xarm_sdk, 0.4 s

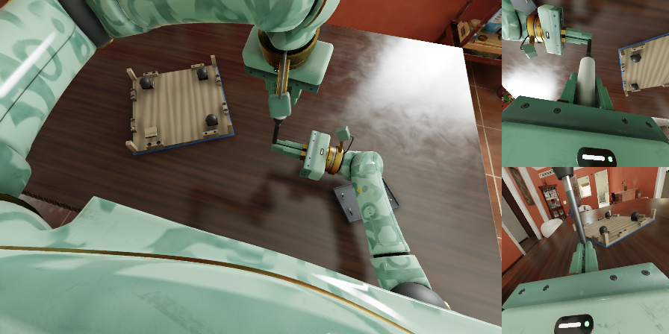R 431 39 853, 1 100 -1, 100 -1 -1, 2. L 436 46 1022, 31 -3 -95, 8 100 0, 30. Base. Camera 138 18 1321, 42 13 -90, 29 -96 0
right.set_servo_cartesian([431.3, 38.6, 852.8, -141.3, -89.5, 50.9])
right.set_gripper_position(19)
left.set_servo_cartesian([436.4, 46.0, 1022.0, 180.0, 18.0, 175.2])
left.set_gripper_position(229)
base.move(0.0, 0.0, 0.0)

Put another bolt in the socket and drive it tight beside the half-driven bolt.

right.set_servo_cartesian([431.7, 38.6, 853.3, -134.5, -89.5, 44.1])
right.set_gripper_position(158)
left.set_servo_cartesian([436.5, 46.0, 1022.3, 180.0, 18.2, 175.2])
left.set_gripper_position(0)
